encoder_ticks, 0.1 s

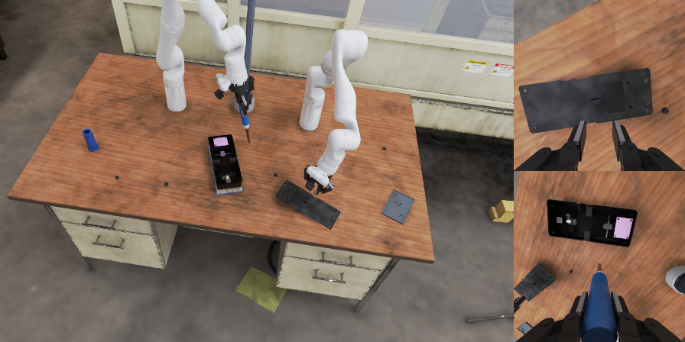R joints 61 15 14 93 -11 65 -106, 322 38 1051, 1 17 -99, -89 -45 -9, 30. L joints -11 37 -1 94 -11 53 47, 529 359 874, -4 -17 -98, -51 -85 17, 34. Camera 1488 197 2151, -62 -4 -79, -14 99 5
2747,2216,2211,3112,1924,2786,838,30,1925,2466,2032,3119,1922,2656,2585,34

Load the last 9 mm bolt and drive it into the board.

2761,2204,2229,3112,1977,2852,763,20,1984,2486,2072,3104,1938,2644,2479,34
